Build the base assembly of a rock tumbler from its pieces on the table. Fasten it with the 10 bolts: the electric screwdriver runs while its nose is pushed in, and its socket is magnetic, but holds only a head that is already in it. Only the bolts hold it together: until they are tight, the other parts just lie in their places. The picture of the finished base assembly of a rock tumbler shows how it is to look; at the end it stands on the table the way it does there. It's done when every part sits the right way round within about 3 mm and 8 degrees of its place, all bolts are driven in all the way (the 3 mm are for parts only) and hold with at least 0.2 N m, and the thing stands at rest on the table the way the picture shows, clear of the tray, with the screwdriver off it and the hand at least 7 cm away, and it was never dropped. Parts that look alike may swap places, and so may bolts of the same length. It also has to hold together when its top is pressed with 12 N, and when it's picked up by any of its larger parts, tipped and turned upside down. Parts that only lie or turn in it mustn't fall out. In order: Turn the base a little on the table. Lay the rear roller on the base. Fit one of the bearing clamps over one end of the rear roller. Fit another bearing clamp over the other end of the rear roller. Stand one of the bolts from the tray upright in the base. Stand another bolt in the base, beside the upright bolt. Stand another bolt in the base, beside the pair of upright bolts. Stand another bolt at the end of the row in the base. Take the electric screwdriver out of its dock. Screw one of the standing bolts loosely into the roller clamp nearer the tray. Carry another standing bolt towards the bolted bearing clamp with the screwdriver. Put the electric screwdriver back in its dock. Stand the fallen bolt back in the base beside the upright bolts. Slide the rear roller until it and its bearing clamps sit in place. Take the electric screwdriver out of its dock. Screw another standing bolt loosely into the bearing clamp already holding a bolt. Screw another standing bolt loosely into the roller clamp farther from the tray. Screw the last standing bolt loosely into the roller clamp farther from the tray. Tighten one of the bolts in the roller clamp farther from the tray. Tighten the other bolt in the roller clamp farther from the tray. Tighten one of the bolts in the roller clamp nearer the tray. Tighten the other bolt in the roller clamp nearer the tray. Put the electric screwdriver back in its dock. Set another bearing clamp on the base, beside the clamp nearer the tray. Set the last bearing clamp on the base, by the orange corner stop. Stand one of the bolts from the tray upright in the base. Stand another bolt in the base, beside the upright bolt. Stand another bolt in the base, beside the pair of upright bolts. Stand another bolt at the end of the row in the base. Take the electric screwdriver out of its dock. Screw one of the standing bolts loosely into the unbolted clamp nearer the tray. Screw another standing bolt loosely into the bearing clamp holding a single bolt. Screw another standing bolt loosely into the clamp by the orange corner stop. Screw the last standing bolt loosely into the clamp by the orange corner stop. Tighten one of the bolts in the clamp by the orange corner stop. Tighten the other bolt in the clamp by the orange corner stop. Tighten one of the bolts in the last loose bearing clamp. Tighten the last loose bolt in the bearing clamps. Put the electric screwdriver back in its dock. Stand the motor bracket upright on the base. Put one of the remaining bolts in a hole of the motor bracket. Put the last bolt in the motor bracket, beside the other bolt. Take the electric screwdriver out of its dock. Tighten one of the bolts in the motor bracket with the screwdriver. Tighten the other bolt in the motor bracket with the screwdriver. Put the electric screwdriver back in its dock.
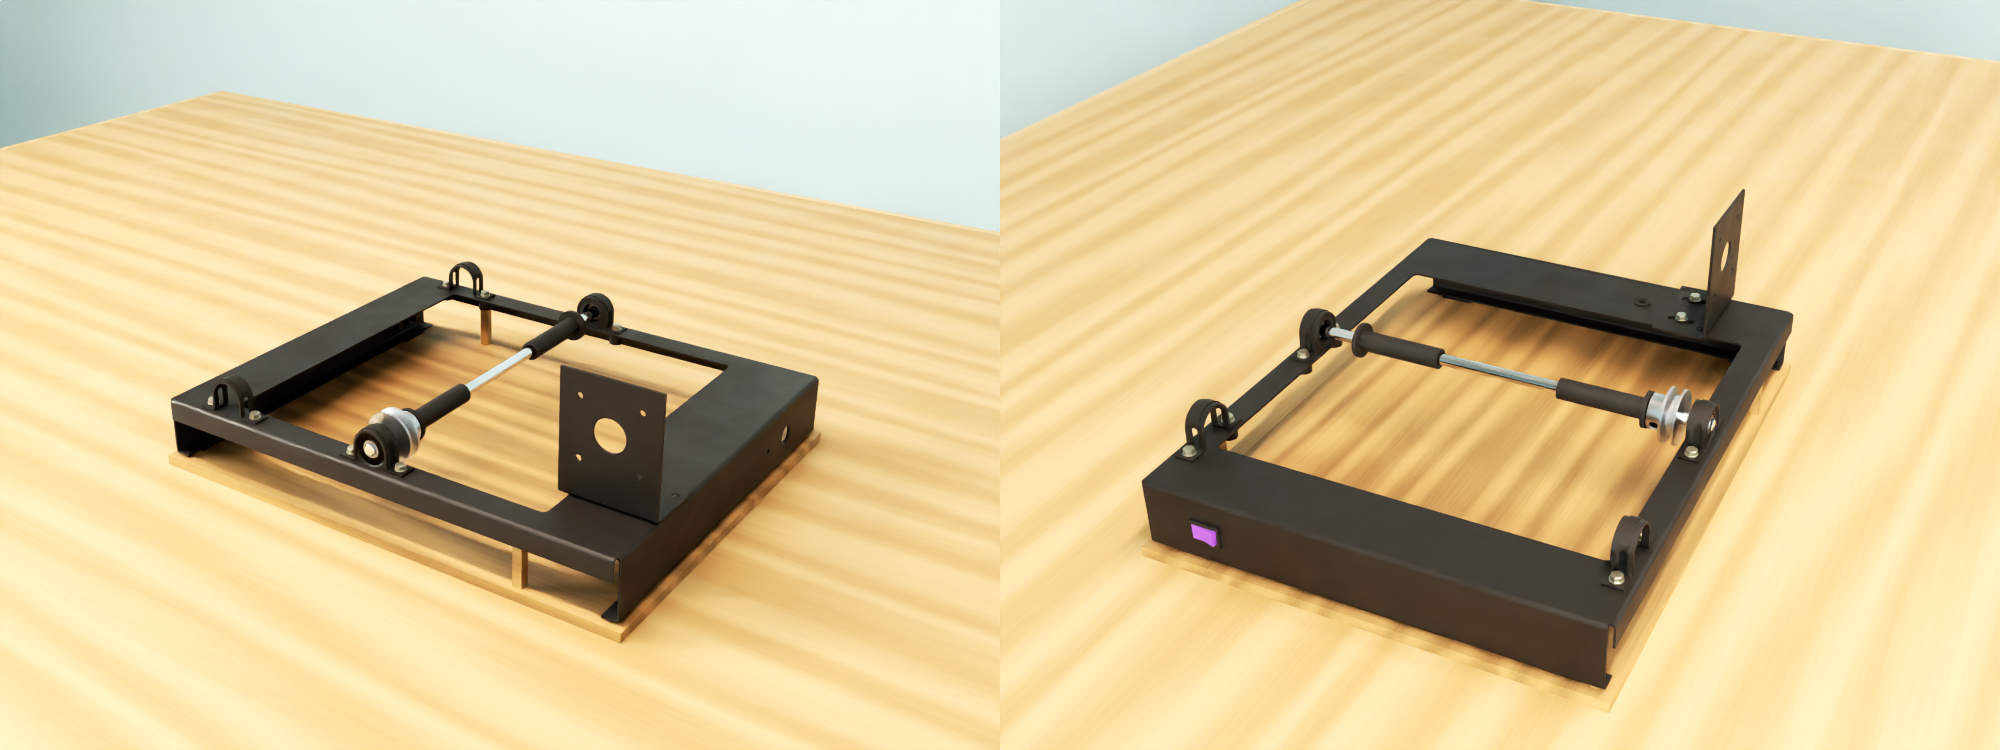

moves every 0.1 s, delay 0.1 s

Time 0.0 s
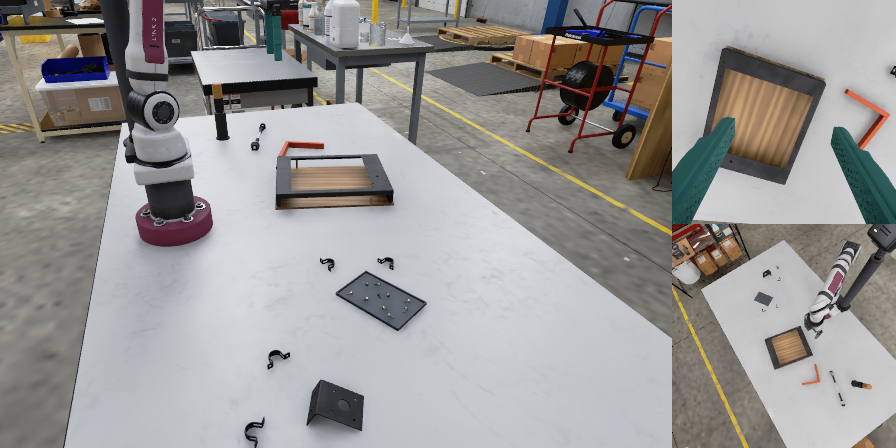C532 R461557539499600499468500595080

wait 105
R500501500500499500478
R501510499499493500500
R502521497499486500500
R501527497499482500500
R501528499498481499500
R501528500498481499500
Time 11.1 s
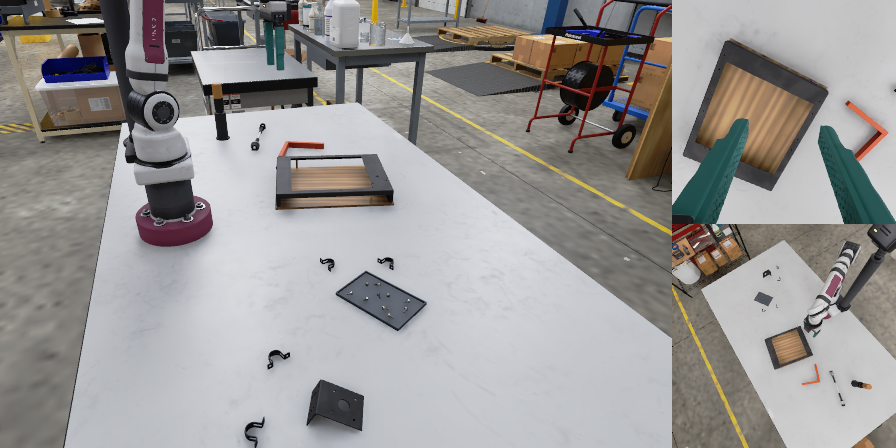C532 R462564538499600498452501588058

R502529499499482500500
R501531499500482501500
R501532499500481500500
R502531498500481500500
R503531497500482500500
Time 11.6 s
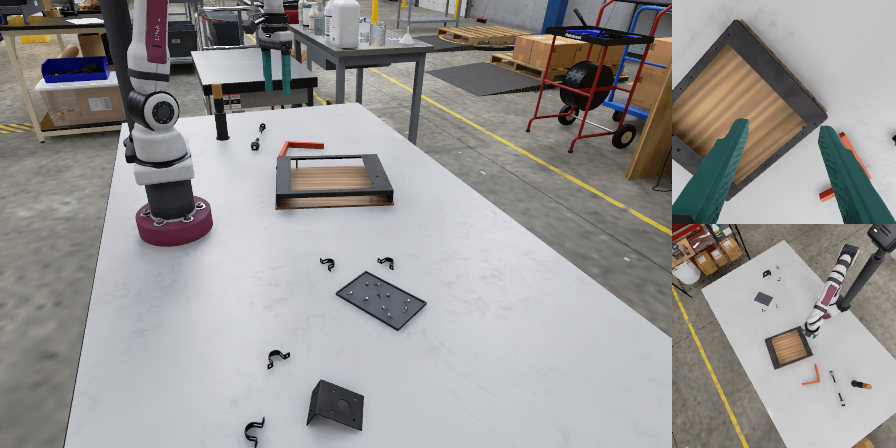C532 R462581538500600496425503566058

R502532496500482500500
R500533495500481500500
R500534496501481500500
R502535498501482500500
R502535498501482501500
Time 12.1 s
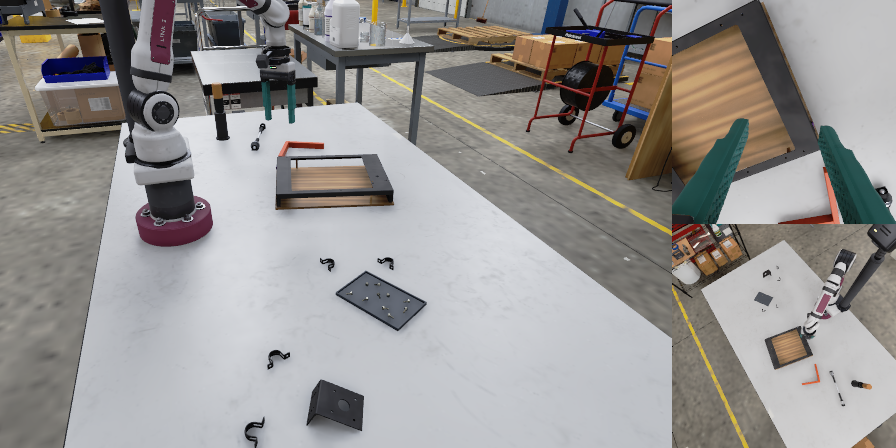C532 R463599535500600497407502536058

R501535498501482501500
R501534498501482500500
R502534498502483499500
R502531497502484499500
R502527497501486499500
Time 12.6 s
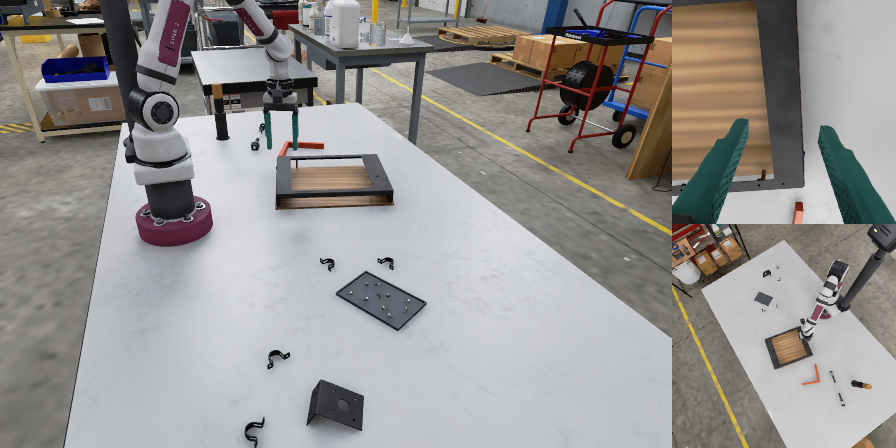C532 R464618534500600498400500504058

R501516498501491499500
R500506499
R500500500500500500500
hold
hold
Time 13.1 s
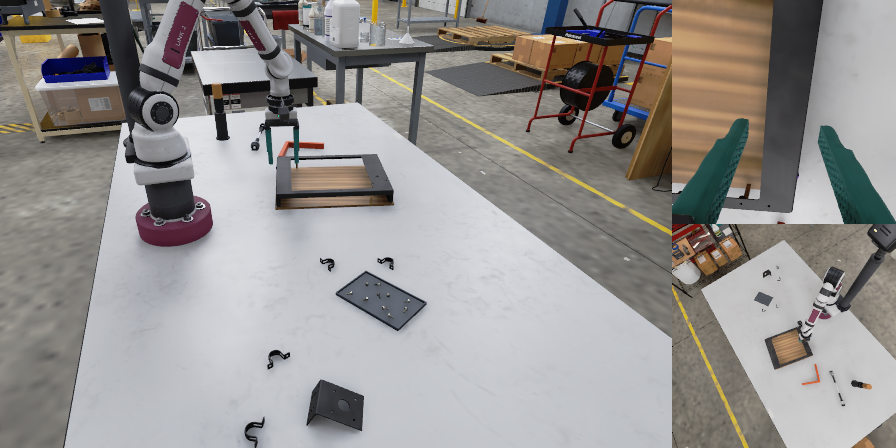C532 R464625534500600500401500490058

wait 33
R500501500
R500508500
R499516499
R499519499
R499518499
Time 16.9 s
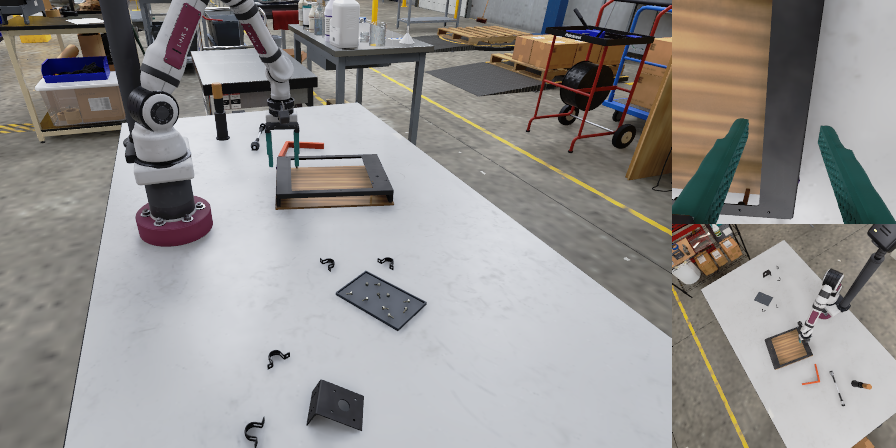C532 R464628534500600499400500490058

R499515499
R500511500
R500509500
R500507500500500500460
R500504500500500500460
